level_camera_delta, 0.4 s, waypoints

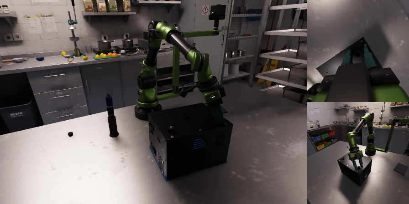R 229 327 561, 38 93 -3, -8 0 -100, 38. Camera 524, -1 42 91, 100 3 0

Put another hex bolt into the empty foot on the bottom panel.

R519438563491474507500
